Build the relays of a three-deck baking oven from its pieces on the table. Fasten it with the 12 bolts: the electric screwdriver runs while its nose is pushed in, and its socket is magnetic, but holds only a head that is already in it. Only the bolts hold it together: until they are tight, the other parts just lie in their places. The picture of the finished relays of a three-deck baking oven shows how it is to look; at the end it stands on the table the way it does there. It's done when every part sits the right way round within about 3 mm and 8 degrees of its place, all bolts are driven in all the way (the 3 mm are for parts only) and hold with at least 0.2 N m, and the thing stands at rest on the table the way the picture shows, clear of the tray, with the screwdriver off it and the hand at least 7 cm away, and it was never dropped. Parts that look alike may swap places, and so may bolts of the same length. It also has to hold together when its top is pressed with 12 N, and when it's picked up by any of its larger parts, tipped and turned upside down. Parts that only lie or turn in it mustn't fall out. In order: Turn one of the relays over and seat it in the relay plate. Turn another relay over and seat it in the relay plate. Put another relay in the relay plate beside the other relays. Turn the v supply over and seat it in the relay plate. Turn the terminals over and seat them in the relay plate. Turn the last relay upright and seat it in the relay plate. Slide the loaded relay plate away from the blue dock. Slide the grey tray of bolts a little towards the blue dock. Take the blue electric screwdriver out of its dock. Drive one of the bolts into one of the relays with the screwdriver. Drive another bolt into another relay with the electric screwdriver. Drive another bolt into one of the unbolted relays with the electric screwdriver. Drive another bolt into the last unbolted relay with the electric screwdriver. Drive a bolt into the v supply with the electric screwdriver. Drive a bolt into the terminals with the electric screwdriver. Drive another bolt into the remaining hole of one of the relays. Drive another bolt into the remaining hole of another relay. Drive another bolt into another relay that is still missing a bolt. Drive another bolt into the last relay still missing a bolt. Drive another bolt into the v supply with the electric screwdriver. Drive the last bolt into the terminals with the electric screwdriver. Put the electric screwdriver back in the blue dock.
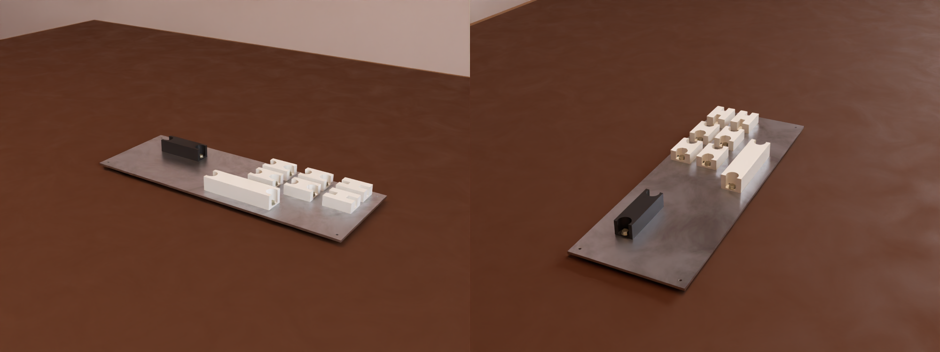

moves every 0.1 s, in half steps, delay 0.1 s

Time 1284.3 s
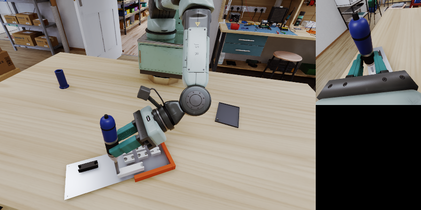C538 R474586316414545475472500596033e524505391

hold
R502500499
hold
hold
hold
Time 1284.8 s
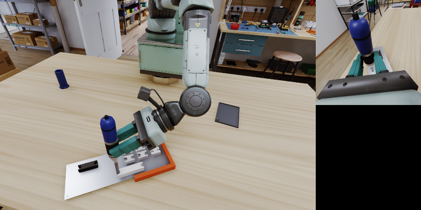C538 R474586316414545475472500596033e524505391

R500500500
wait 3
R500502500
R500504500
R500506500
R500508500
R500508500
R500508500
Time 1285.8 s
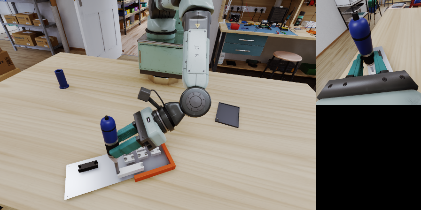C538 R474587316414544475472500596033e524506391

R500508500
R500508500
hold
hold
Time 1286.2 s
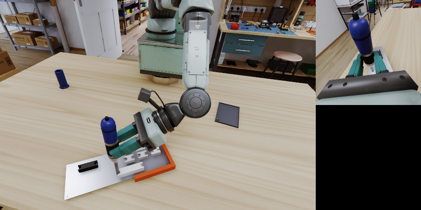C538 R474587316414544475472500596033e524506391

hold
hold
R500508500
hold
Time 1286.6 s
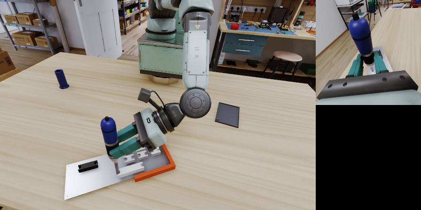C538 R474587316414544475472500596033e524506391

hold
hold
hold
hold
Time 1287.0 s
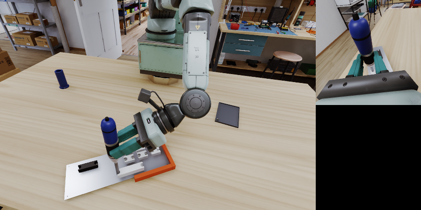C538 R474587316414544475472499596033e524507391

hold
R500508500
hold
hold
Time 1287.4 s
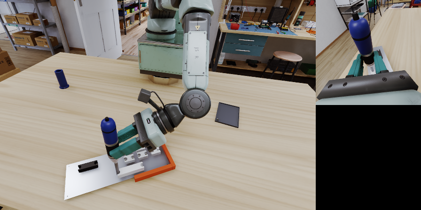C538 R474588316414544475472500596033e524507391

hold
hold
hold
hold
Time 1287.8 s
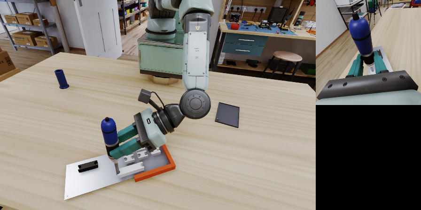C538 R474588316414544475472500596033e524507391

R500508500
hold
hold
hold
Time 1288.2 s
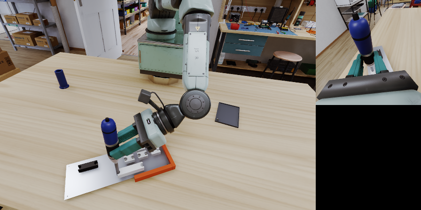C538 R474588316414544475472500596033e524507391

hold
hold
hold
hold
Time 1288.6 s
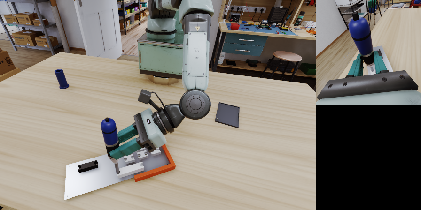C538 R474588316414544475472500596033e524507391

R500506500
hold
hold
hold
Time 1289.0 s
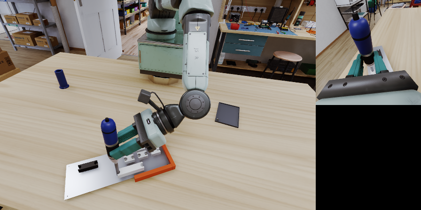C538 R474588316414544475472500596033e524507391

hold
hold
hold
hold
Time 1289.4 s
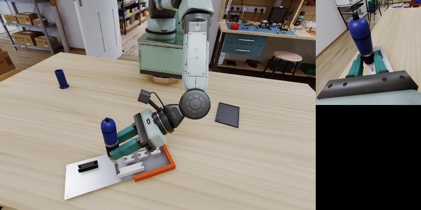C538 R474588316414544475472500596033e524507391

hold
hold
hold
R500508500
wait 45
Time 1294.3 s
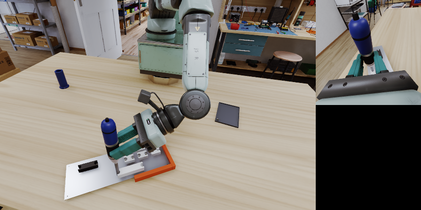C538 R474588316414544475472500596033e524507391

hold
hold
hold
hold
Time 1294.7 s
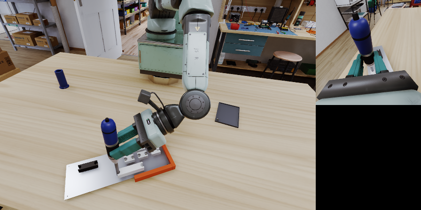C538 R474588316414544475472500596033e524507391

hold
hold
hold
hold
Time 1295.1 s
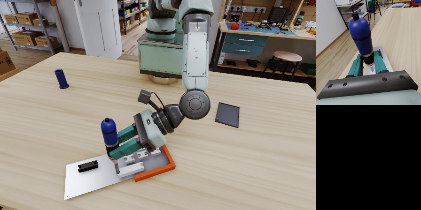C538 R474588316414544475472500596033e524507391

hold
hold
hold
hold
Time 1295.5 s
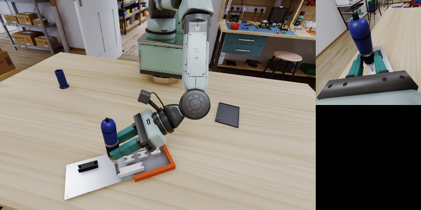C538 R474588316414544475472500596033e524507391

hold
hold
hold
hold
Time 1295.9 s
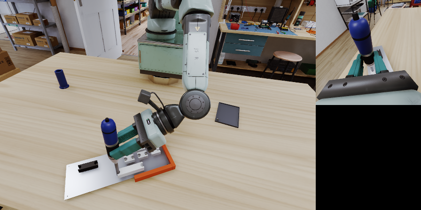C538 R474588316414544475472500596033e524507391

hold
hold
hold
hold
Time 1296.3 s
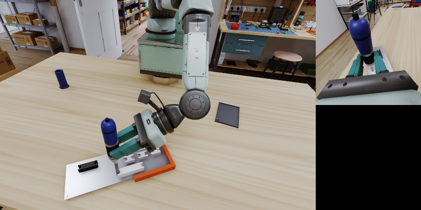C538 R474588316414544475472500596033e524507391

hold
hold
hold
hold
